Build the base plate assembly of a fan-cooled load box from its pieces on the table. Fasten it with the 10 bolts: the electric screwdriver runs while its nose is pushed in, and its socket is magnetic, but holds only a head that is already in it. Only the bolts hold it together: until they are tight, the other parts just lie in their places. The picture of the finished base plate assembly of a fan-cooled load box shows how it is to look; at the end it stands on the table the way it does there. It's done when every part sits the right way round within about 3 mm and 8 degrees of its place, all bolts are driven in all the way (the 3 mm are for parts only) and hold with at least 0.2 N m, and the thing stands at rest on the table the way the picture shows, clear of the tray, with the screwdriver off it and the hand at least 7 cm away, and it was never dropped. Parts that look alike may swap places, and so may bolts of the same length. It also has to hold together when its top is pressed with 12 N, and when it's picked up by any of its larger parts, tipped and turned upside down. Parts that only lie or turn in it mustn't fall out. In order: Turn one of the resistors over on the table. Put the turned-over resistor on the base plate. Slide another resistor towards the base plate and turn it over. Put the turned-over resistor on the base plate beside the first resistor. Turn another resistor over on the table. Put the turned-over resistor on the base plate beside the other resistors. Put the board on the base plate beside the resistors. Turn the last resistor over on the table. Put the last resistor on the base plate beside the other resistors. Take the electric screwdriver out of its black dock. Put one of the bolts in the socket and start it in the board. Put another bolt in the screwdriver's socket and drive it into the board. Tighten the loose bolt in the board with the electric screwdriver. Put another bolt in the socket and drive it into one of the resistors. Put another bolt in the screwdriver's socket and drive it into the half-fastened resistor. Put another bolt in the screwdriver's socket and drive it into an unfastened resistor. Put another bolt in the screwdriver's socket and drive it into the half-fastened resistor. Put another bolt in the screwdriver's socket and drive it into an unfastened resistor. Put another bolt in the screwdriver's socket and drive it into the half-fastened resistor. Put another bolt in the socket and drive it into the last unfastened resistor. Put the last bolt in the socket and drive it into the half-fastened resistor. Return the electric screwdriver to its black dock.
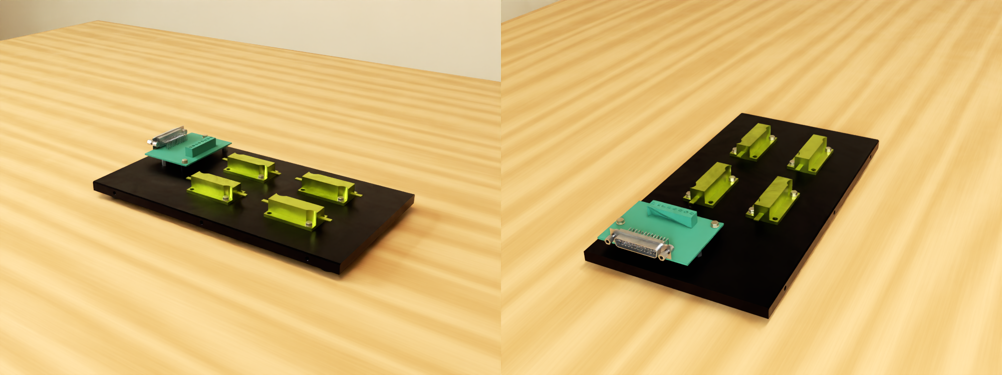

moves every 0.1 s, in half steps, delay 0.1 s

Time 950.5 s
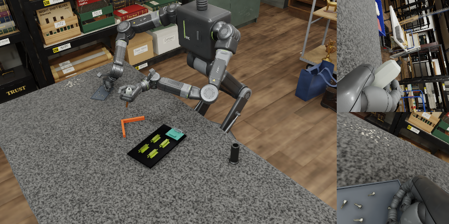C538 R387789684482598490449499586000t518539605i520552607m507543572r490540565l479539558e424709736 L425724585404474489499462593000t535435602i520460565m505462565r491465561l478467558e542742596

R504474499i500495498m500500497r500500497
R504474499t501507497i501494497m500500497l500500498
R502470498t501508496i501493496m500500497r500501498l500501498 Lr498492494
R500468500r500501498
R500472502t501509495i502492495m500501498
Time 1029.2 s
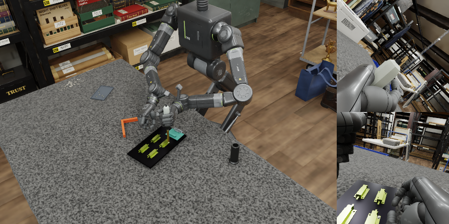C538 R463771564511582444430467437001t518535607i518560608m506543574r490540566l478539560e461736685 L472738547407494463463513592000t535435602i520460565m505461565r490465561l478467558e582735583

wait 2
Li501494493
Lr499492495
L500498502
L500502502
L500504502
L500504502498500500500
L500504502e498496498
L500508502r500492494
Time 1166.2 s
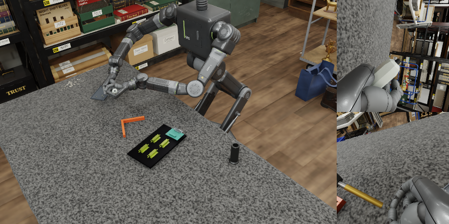C538 R405773647538565434409514461000t518539605i520552607m507545562r490543556l478542551e436725761 L403734613409458500528441576000t534435602i520459564m505461565r491465561l478467558e527747617

R504496499497506509500
R502496500 Lm500492495l500494491
hold
hold
Li500494493
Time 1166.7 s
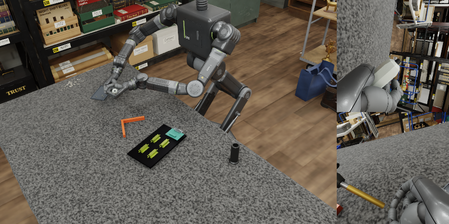C538 R405772647530566431406507466000t518539605i520552607m507545562r490543556l478542551e439728762 L403734613409458500528441576000t534435602i520459564m505461565r490465561l478467558e527747617

hold
hold
hold
Ll501493491
Lr499492495
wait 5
Ll500494491
hold
hold
Li501493494
hold
hold
hold
Ll500493492
hold
hold
Lr500492494
hold
hold
hold
Li500494493r499492494
hold
hold
Lr498492494
Ll500494491
hold
hold
hold
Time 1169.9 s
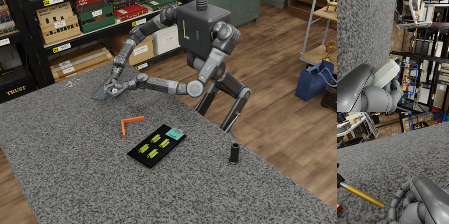C538 R405772647530566431406507466000t518539605i520552607m507545562r490543556l478542551e439728762 L403734613409458500528441576000t534435602i520459564m505461565r490465561l478467558e527747617

hold
hold
Rt503511494
hold
Lr499492495
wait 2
R504496497
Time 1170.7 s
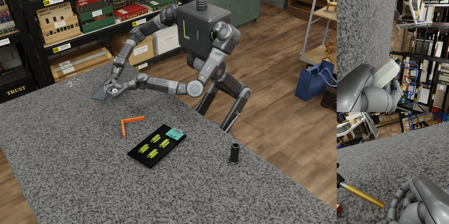C538 R405772647530566431406507466000t519539606i520552607m507545562r490543556l478542551e439728762 L403734613409458500528441576000t534435602i520459564m505461565r490465561l478467558e527747617

R507494493
R508490488
R507492491
R505492493
R505494493
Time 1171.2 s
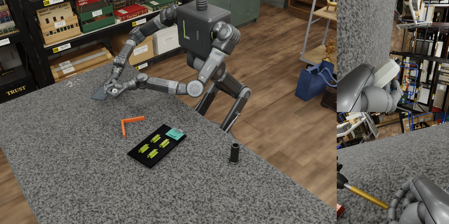C538 R406771645530566431406507466000t519539606i520552607m507545562r490543556l478542551e439729761 L403734613409458500528441576000t534435602i520459564m505461565r490465561l478467558e527747617

R507492493
R507492491t501511494 L502498502
R506490489
R508490487
R508490488 Li501493494
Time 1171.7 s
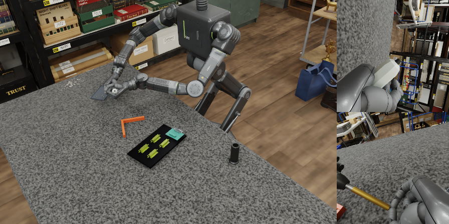C538 R406771644530566431406507466000t518539606i520552607m507545562r490543556l478542551e439730760 L403734613409458500528441576000t534435602i520459564m505461565r490465561l478467558e527747617

R509488490 Ll501493491
R507488491
Lr499492494
hold
hold
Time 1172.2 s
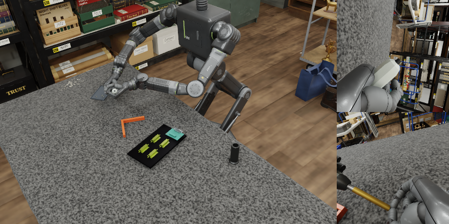C538 R407770643530566431406507466000t518539606i520552607m507545562r490543556l478542551e439730760 L403734613409458501528441576000t534435602i521459564m506461565r490465561l479467558e527746616

R505492495
R504494497
R502494500 Ll500494492
R502496502t503511493
R502496502
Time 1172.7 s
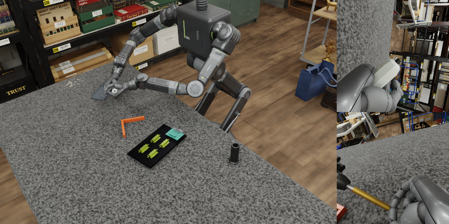C538 R407770643530566431406507466000t518539606i520552607m507545562r490543556l478542551e439730760 L403734613409458501528442576000t534435602i521459564m506461565r491465561l478467558e527746616

R502496502
R502496500 Li500493493
R502496500 Ll500494492
hold
hold
hold
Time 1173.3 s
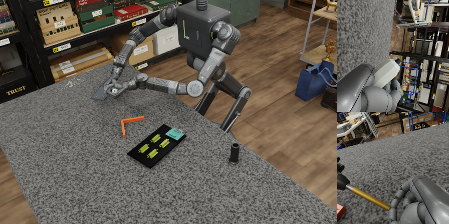C538 R406771644530566431406507466000t518539606i520552607m507545562r490543556l478542551e439730761 L403734613409458500528441576000t534435602i520459564m505461565r491465561l478467558e527747617

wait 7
Lm499492495
hold
Lr499492495
Li500494493
hold
hold
hold
hold
Ll500494491
R504496497t502506497i501493496
Rt500501500i500499500 Lm500492495
Rt500499500i500501500
Rt500498500i500502500
Rt500497500i500503500
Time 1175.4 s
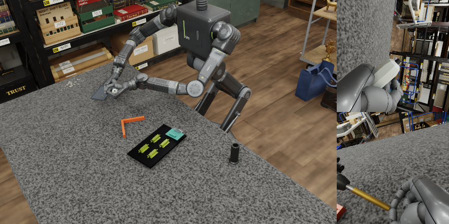C538 R406771644530566431406507466000t518539606i520552607m507545562r490543556l478542551e439730760 L403734613409458501528441576000t534435602i520459564m505461565r491465561l478467558e527747617

Rt500496500i500503500 Lr498492494
Rt500496500i499504500
Rt500499500i499504500
Rm500500501r500500501
Ri500503500m500499505r500499502l500499501 Lr499492494
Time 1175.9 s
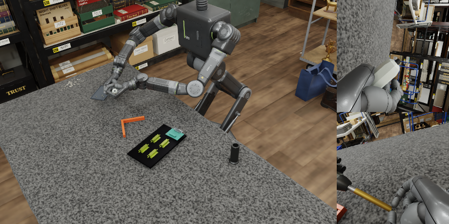C538 R406770644530566431406507466001t518535606i519557607m507545563r490543556l478542551e439730760 L403735614409458500528441576000t534435602i520459564m505461565r490465561l478467558e527747617

Ri500501500
Rl500499501
Rr500500502l500500501 L504494497
Rl501500502 L505490491i501493494
Rr500500502 L514482475498498498500
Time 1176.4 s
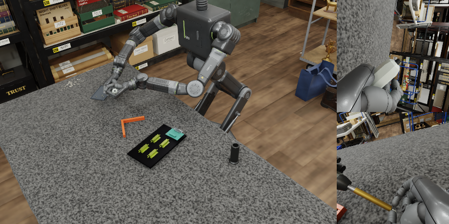C538 R406770644530566431406507466001t518535606i519559607m507544567r490542558l478541552e439730760 L403734613409458500528441576000t534435602i520459564m505461565r490465561l478467558e527747617

Rm500499502r500500502l500500502 L527476457493494495500
R505498493502500502500i500500501m500499504r500500503l500500503 L542470438486490490500e530492450
R509496482503498504500t500499501m500500505r500500503 L552468424479486485500r499492494
R516494465503496508500m500500504l501498503 L559468415477482482500
R525494441504492512500m500500503r500500502l501498503 L558472413475480482500e539484443
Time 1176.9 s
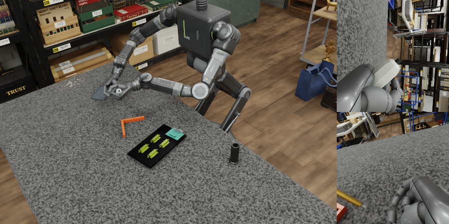C538 R407770642529567432406506465001t518535606i519559608m507544572r490542562l478541556e439730759 L411729599407465497517448584000t534435602i521459564m505461565r490465560l478467558e532746608

R533494419505490515500r500500502 L558474411473480482500
R543490404505488517500l500500502 L556476411472480480500
R547486395505488519500r500499501e501520407 L556478413474480480500r500492495
R547488391506488521500r500499501 L557478415473480482500
R543492391506488521500 L555482418473480482500e537476457
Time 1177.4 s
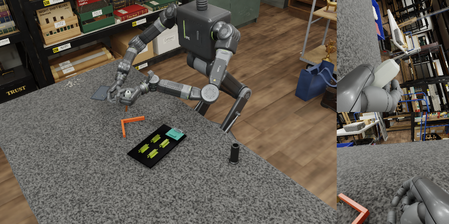C538 R416769619526574437410494456002t518534607i519559608m507543574r490541565l479539559e439736741 L425724577403479487494469595000t534435602i521459564m505461565r491465561l478467558e543741595

R543494393503486520500r500499501 L555486418475480482500i500494493
R543492395501486520500 L553488420475480482500
R546494399501488520500 L550490421475480482500r499492495
R548494399502488522500e526492400 L548494421472480480500e528478473
R548492399500488522500 L546504421472480480500r498492495
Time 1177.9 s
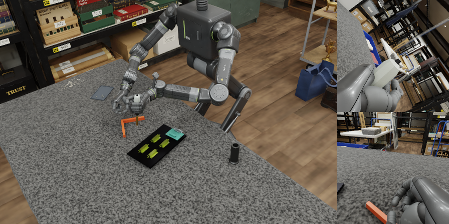C538 R427768592519579442418481446002t518534607i519559608m507543574r490540566l479539559e443738715 L439722555404490474474494596000t534435602i520459564m505461565r491465561l478467558e553736586

R544492399499488520500 L541520428475480482500
R539496406499488518500 L529536442482484487500
R529496422498490514500 L516544461488490492500l501493492e502502500
R518496450500494510500 L505542483495496495500r499492494
R508496474499498506500 L502532498
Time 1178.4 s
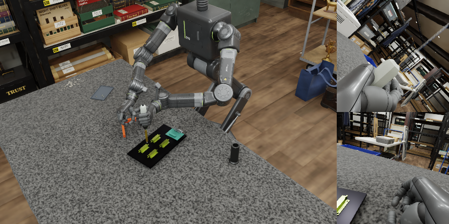C538 R437768569513582444428469438002t518534607i519559608m507543574r490540566l479539559e451733692 L446731539407495463463513592000t534435602i520459564m505461565r490465561l478467558e558734583

R503496491 L499520506
L501508504
Ll500494492
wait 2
L501496504
hold
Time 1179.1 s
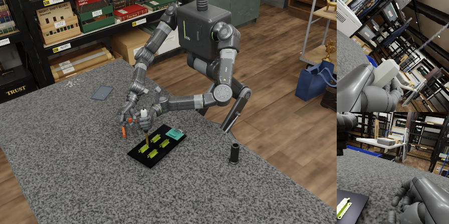C538 R437768566511582444429467437002t518534607i519559608m507543574r490540566l479539559e454732688 L446735539407495463463513592000t534435602i520459564m505461565r490465561l478467558e557736584

Lm500492495
hold
hold
hold
hold
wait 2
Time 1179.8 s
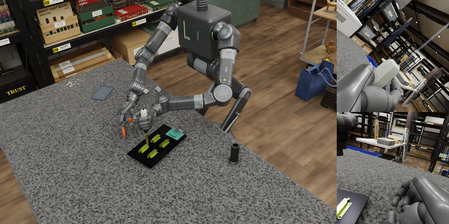C538 R437768567511582444429467438002t518534607i519559608m507543574r490540566l479539559e454732688 L446735539407496463463513592000t534435602i520459564m506461565r490465561l478467558e557736584

Li501493494
hold
Ll500494492
Lr499492495
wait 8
Li500493493
hold
Lr499492494
hold
hold
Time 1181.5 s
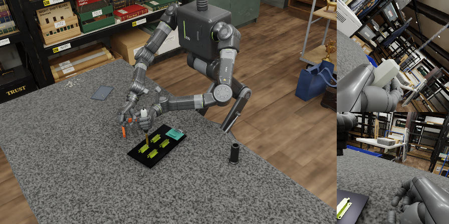C538 R437768567511582444429467438002t518534607i519559608m507543574r490540566l479539559e454732688 L446735539407496463463513592000t534435602i520459564m506461565r490465561l478467558e557736584

hold
hold
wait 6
Ll500493491
hold
hold
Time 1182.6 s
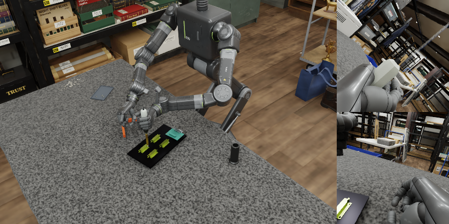C538 R437768567511582444429467438002t518534607i519559608m507543574r490540566l479539559e454732688 L446735539407496463463513592000t534435602i520459564m506461565r490465561l478467558e557736584

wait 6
Lm499491495
hold
Lr499492495
hold
hold
Li501494493
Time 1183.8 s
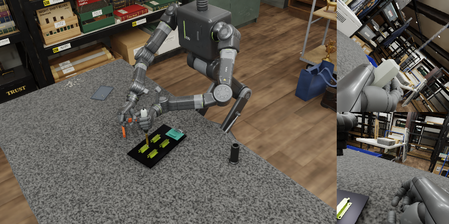C538 R437768567511582444429467438002t518534607i519559608m507543574r490540566l479539559e454732688 L446735539407496463463513592000t534435602i520459564m505461565r490465561l478467558e557736584

hold
hold
Ll501493491
hold
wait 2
Li500493493m500492495l500494491
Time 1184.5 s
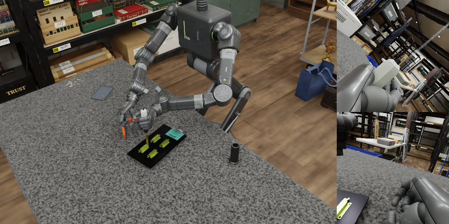C538 R437768567511582444429467438002t518534607i519559608m507543574r490540566l479539559e454732688 L446735539407496463463513592000t534435602i521459564m505461565r490465561l478467558e557736584

hold
hold
Lr499492494
hold
hold
Ll500493492
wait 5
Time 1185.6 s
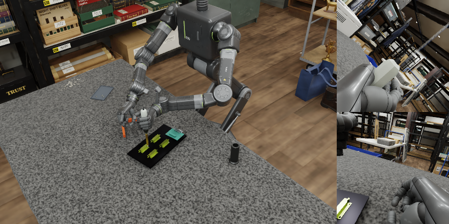C538 R437768567511582444429467438002t518534607i519559608m507543574r490540566l479539559e454732688 L446735539407496463463513592000t534435602i520459564m505461565r491465560l478467558e557736584

hold
hold
Li500493494
hold
hold
Lr499492495
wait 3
Li501494493
Lm500492495
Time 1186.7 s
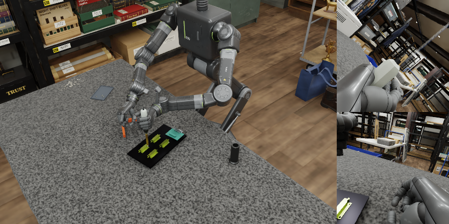C538 R437768567511582444429467438002t518534607i519559608m507543574r490540566l479539559e454732688 L446735539407496463463513592000t534435602i520459565m505461565r490465561l478467558e557736584

hold
L498498502
L498500502
L498502502
L500504502
L500504502
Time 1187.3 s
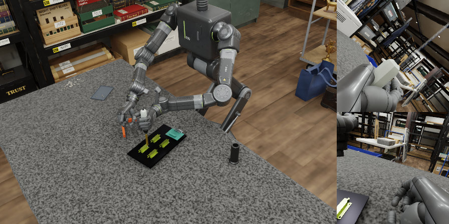C538 R437768567511582444429467438002t518534607i519559608m507543574r490540566l479539559e454732688 L446736539407495463463513592000t534435602i521459564m506461565r491465561l478467558e557736584

L501502504
L501502504
L503502504
hold
L503502504l499494491
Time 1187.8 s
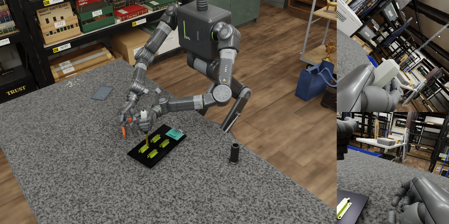C538 R437768567511582444429467438002t518534607i519559608m507543574r490540566l479539559e454732688 L446737539407496463463513592000t534435602i521459564m506461565r491465561l478467558e557736585

L502498502
L505498503
Lr498492494
L503496504498500498500
L498496502l500493491
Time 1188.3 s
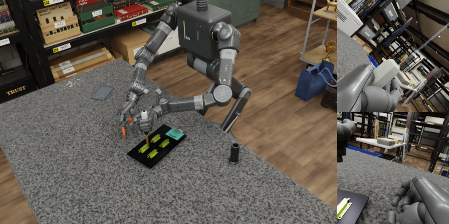C538 R437768567511582444429467437002t518534607i519559608m507543574r490540566l479539559e454732688 L447738540407495463463513592000t534435602i521459564m506461565r490465561l478467558e557737585

hold
L498496500
hold
Ll500493492
Lr499492494
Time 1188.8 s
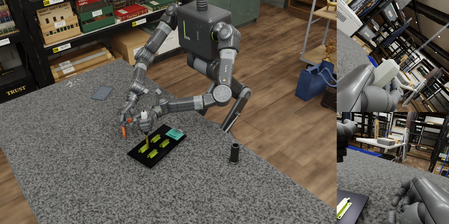C538 R437768567511582444429467438002t518534607i519559608m507543574r490540566l479539559e454732688 L446738539407495463463514592000t534435602i521459564m506461565r490465560l478467558e557737585

Li500493494
hold
hold
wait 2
L500502502l501493491
L500506502r500492495
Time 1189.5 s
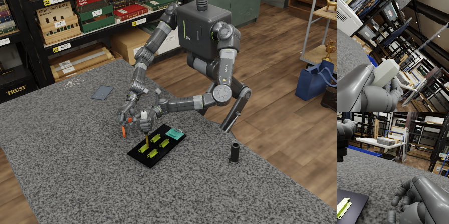C538 R437768567511582444429467438002t518534607i519559608m507543574r490540566l479539559e454732688 L446738539407495463463514592000t534435602i520459564m506461565r490465560l478467558e557737585

L500508502
L500506502
L500510502
L502512502
L503512504i500494493l500494492
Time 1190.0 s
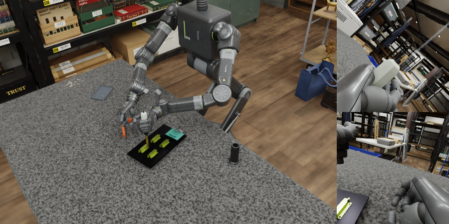C538 R437768567511582444429467438002t518534607i519559608m507543574r490540566l479539559e454732688 L446739539407496463463514592000t534435602i520459565m506461565r491465561l479467558e556737585

Lr498492495
hold
hold
hold
hold
